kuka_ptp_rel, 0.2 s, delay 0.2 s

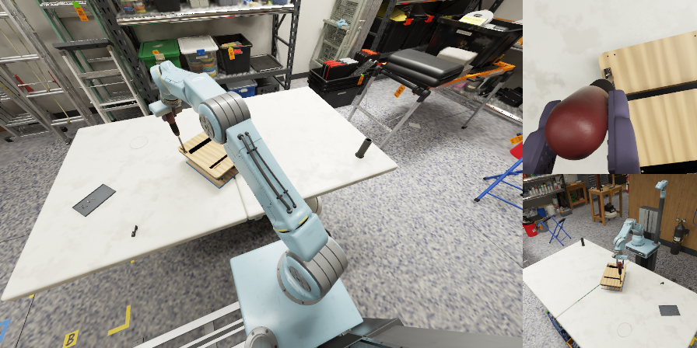R joints -20 50 3 49 -14 62 155, 753 288 291, 41 24 -88, 49 -87 -1, 34. Torso joints 488. Base. Camera 11 159 710, 59 -21 -78, -34 -94 0

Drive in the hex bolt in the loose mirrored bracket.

GRIP(25.8)
